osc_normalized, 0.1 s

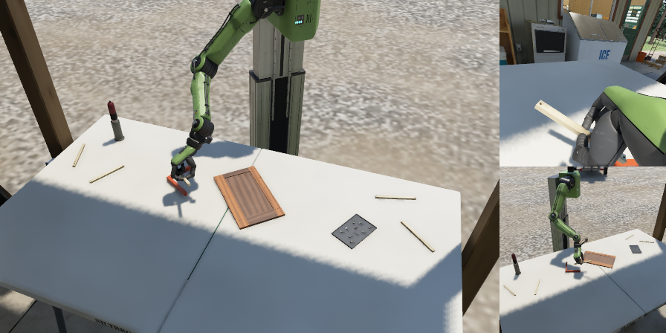R 402 -611 98, 41 -6 -91, 0 -100 6, 0, tips 18 36 106, 19 57 107, 6 44 64, -10 42 57. Base. Camera 1621 -787 1197, -71 26 -65, 35 94 -1

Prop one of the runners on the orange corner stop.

[-0.029, -0.003, 0.005, -0.003, 0.031, 0.000, 1.00, 0.000, 0.000, 0.000, 0.000, 0.000, 0.000, 0.000, 0.000, 0.000, 0.000, 0.000, 0.000, 0.000, 0.000, 0.000]
